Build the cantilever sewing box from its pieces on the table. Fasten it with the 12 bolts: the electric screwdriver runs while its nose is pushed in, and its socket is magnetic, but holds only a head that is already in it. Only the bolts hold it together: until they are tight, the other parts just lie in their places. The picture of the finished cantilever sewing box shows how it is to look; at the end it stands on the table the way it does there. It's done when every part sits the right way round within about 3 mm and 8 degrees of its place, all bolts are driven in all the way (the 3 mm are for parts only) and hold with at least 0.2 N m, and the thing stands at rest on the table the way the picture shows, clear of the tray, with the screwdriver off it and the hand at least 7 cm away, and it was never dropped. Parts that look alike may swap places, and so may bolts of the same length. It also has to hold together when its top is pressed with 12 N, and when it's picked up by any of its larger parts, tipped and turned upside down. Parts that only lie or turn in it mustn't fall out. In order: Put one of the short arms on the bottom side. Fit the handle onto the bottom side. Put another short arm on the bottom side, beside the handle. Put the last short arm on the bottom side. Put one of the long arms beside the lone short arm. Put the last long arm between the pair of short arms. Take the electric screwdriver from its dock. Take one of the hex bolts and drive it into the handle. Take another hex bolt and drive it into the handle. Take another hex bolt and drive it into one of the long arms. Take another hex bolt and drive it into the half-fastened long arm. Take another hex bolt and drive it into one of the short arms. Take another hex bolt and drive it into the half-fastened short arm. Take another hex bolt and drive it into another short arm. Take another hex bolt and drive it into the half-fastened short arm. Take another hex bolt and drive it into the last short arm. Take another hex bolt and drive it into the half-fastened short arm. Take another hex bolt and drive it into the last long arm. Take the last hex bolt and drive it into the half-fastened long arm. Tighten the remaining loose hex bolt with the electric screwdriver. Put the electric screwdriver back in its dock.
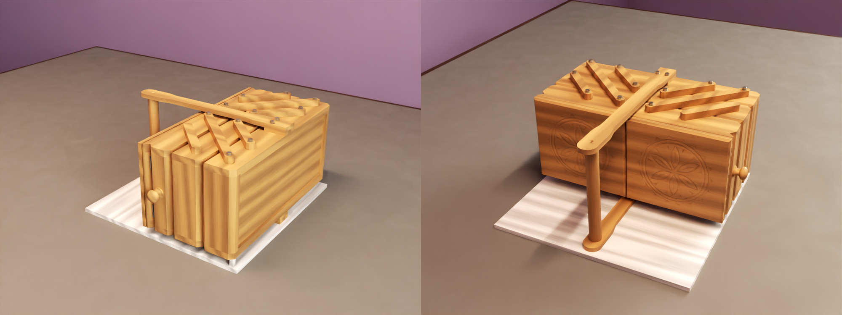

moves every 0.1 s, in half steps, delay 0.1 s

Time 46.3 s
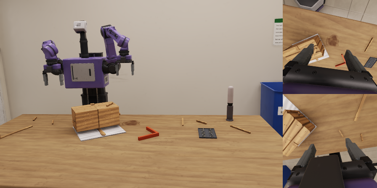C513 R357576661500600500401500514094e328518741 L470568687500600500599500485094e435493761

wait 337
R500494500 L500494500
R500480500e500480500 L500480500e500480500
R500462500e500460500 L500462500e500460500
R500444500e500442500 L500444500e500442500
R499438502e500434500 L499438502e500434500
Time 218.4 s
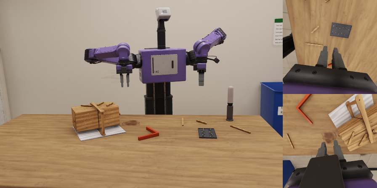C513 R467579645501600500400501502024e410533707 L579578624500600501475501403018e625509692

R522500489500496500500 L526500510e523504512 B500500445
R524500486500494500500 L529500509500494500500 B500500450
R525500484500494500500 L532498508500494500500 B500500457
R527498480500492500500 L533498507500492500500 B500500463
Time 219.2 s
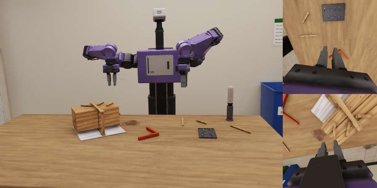C513 R450579657501600500402501518024e405529727 L558578619500600500461500408018e616509677

R531498476500492500500 L544500508500492500500
R530500478500492500500 L539500508500492500500
R524500481498494499500 L533500507500494500500
R516500488 L522500505
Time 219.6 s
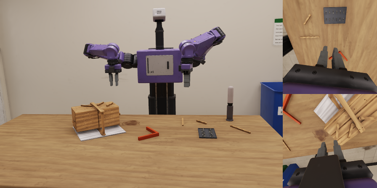C513 R454579654501600501401500515024e408526724 L563578620499600500464500407018e620508679

R508500493
R504500497500498500500
hold
hold
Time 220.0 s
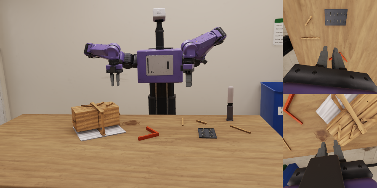C513 R456579652501600500401501513024e409525722 L565578620499600500465500406018e622508680

hold
hold
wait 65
L503506504500502500504
L505518512500506500500
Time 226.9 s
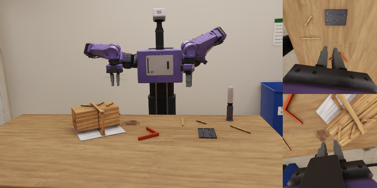C513 R456579652501600500401501513024e409525722 L565578620499600500465500406018e622508680

L513540526500514500500
L520568543500522500500
L527592556500528500500
L531606565500532500500e555542507
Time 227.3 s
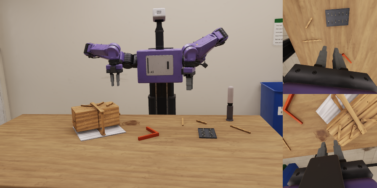C513 R456579652501600500401501513024e409525722 L568588626500600500455500410022e627511681

L533610568500534500500
L535612569500536500500
L535612569500536500500
L535612569502536501500e548554508
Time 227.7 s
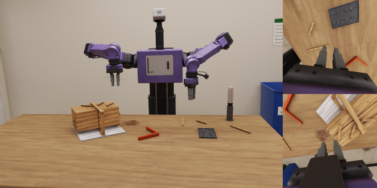C513 R456579652501600500401501513024e409525722 L573606636500600500439500421022e636518682

L533610568502536501500
L533612568502536501500
L530602562500532500500
L525582550499526502500
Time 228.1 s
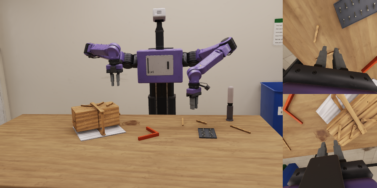C513 R456579652501600500401501513024e409525722 L578622646500600501426500433022e641525683

L517556535499518502500e519532506
L509530521
hold
hold
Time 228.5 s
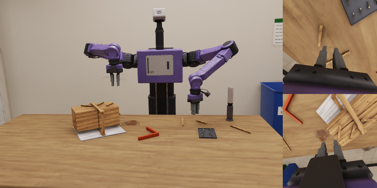C513 R456579652501600500401501513024e409525722 L581631652499600500420500440022e644530683

hold
L500500500
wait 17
L503502504
L507510508
L515520518
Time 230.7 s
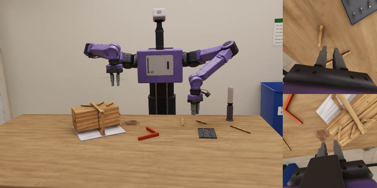C513 R456579652501600500401501513024e409525722 L581631652499600501420500440022e645531684

L528536529500502500500
L534548537
L534552537
L528550529e517528511
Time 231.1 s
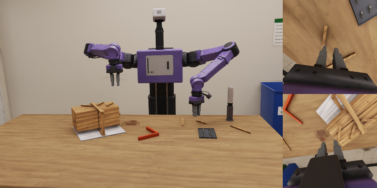C513 R456579652501600500401501513024e409525722 L585637656499600501419500441022e648534686

L516542516
L510536508
L504526502
L502518501
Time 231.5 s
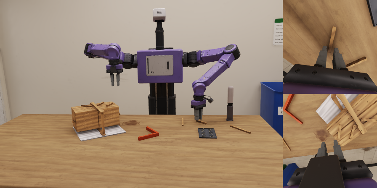C513 R456579652501600500401501513024e409525722 L588644659499600501419500441022e648537686

L500510500
hold
hold
hold
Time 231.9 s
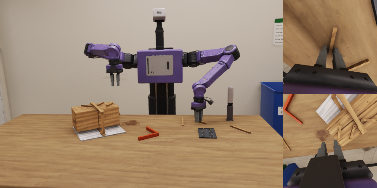C513 R456579652501600500401501513024e409525722 L588645659499600501419500441022e648538685

L500500500500500500478
hold
hold
hold
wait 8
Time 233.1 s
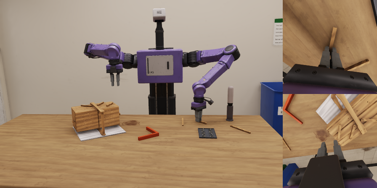C513 R456579652501600500401501513024e409525722 L588645659499600501419500441009e648538685

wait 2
R505498498499498497500 L499496502
R522494494500496491500 L499484502
R548488487502492480500 L492464498499502502500
R582480479501486464500 L479440493497504505500e513484518
R609472471501480453500e518502459 L456424485494506511500
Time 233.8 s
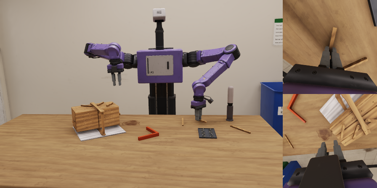C513 R462578651510600501401509509024e410525720 L587641659498600500419499442009e649536687

R627466467501478444500 L428416477491512520500
R635464467502476442500 L407414470487514527500
R637462466501476439500e529520443 L394412469487518532500
R637460466501474439500 L389410473486518533500
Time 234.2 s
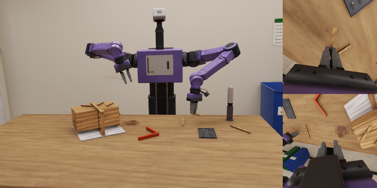C513 R480573646535594505406535498024e413525714 L576629655488599495416487447009e649533688

R636458465501476439500 L387408477486518533500
R625460468502478442500 L387406481486518533500
R600468475501482453500 L386406483485518535500
R571476482501486464500e522528464 L386406488485518535500
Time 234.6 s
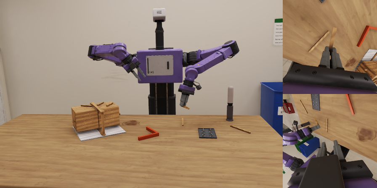C513 R501567641561578513423562488024e419528704 L558614651470595490415469457009e647530686

R542486491 L387404495485518535500e481486485
L388402500484518534500
L390398506485518535500
R504500500 L392398509485518535500
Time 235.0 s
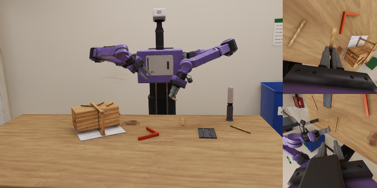C513 R508565639569571516431571484024e422531699 L540599650452587486419450469009e643526684

R508506502 L394398506485518535500
R517516502 L402406501487518532500e473492478
R528528506 L420424497488514526500
R535536508 L442446493491510520500
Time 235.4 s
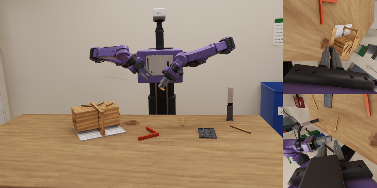C513 R510567640569570516431571484024e422532699 L522582651435575486428433482009e637523680

R535534508 L468470496
R527526505
hold
R506506501
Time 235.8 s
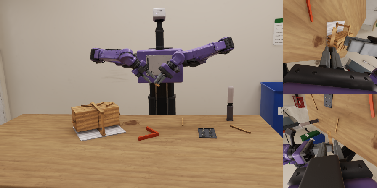C513 R514571640569570516431571484024e423533697 L518578651431571485431429485009e636523679

hold
hold
hold
L500500500
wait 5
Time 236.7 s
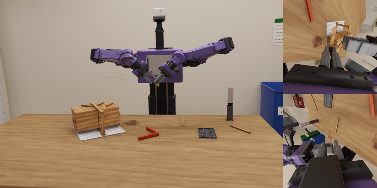C513 R515572640569570516431571484024e424533697 L518578651431571485431429485009e636523679

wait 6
R504504502
R510510503
R519520506
R528528506498502499500
R530532507
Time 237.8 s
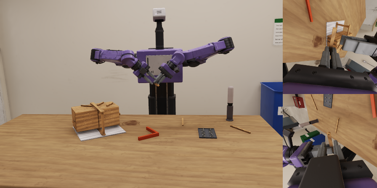C513 R516573641569570516431571484024e424533697 L518578651431571485431429485009e636523679

R524526506e505514491
R516516504500500500500
R508508502
hold
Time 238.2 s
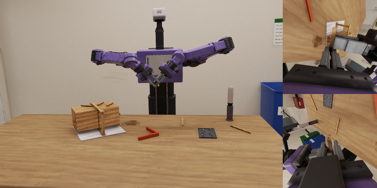C513 R520578642569570515431571484024e425535695 L518578651431571485431429485009e636523679

hold
hold
R500500500500500500476
hold
hold
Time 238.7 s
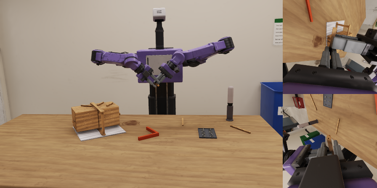C513 R520578642569570515431571484011e425536695 L518578651431571485431429485009e636523679

hold
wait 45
L500500500500500500515
L500500500500500500512
hold
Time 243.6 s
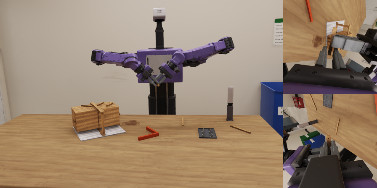C513 R520578642569570515431571484011e425536695 L518578651431571486431429485024e636523679

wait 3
L504494502
L511486504
L525482505499502497503
L542486507499504493500
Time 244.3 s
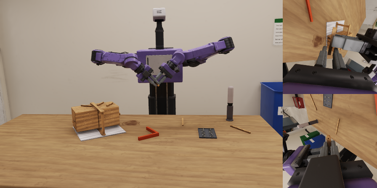C513 R520578642569570516431571484011e425535695 L518577651431571486431429485021e637523680

R490502501499498502500 L551514507501508482500
R472506501495494504500 L555554507502512471500e510512503
R441512500492488510500 L555592507502518460500
R405520498488478514500 L554616505503520454500
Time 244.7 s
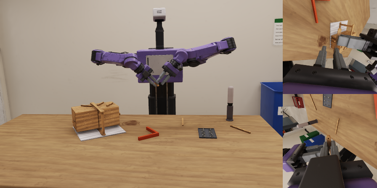C513 R518578642568571516431570482011e424535696 L527580652438577489424437488024e640525682

R378526497485472519500e470506529 L557628504502522451500
R362530498482468520500 L557630504501522448500
R355530498481466522500 L559630505501522448500
R353530497482466524500 L559626505501522448500e443508458
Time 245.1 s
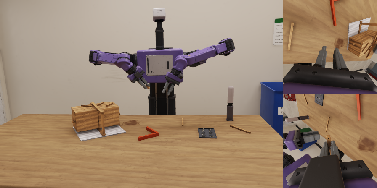C513 R502582642560578518429563469011e420536700 L535598653456590495410456497024e636526678

R353532497482466524500e471506532 L560626503501522448500
R353532494482466524500 L558624502500522450500
R353534494482466524500 L554610502502520455500
R351532494482466524500e476512532 L543588501501516464500
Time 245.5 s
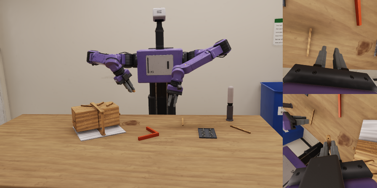C513 R479587641547586519429550450011e415537705 L544618653483599500402483508024e627527671

R350530495480466523500 L530558500500510475500
R350530495480466523500
R350528495480466523500
R348528494481466526500e480516532
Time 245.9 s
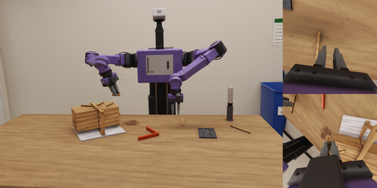C513 R453592640531594517436533430011e410539712 L550630653500600501401500516024e619529667

R349528493481466526500
R349530493482466524500
R349528493480466523500 L500500500
R350528495480466523500
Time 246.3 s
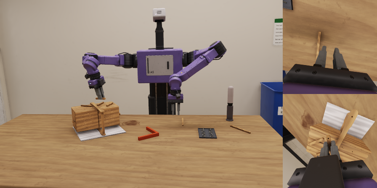C513 R432596639517598512446519418011e408541716 L550631653500600501401500516024e619530667

R360532494480468523500e484522530
R379538495484474521500
R410540494489480517500
R446538495492488510500
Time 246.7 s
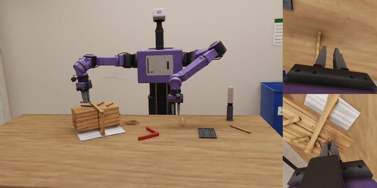C513 R407602638503600503461504408011e405545721 L550631653500600501401500516024e619529667

R474530497
hold
hold
hold
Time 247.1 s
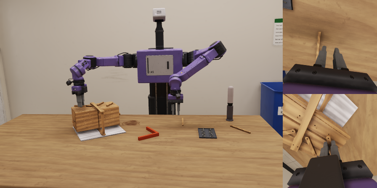C513 R403607637500600501464501407011e405546721 L550631653500600501401500516024e619530667

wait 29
R503500499
R505502496
R507506495
R505510496
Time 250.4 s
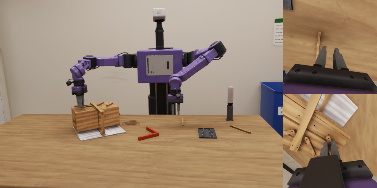C513 R403607637500600501464501407011e405546721 L550631653500600501401500516024e619530667

R503512499
R500512500
R500512500498500499500
R500512500
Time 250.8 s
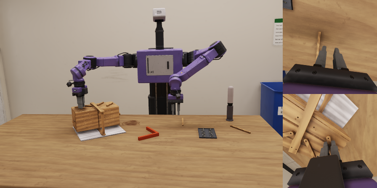C513 R403609637500600501464501407011e405547720 L550631653500600501401500516024e619530667

R503510499
hold
hold
R501504498
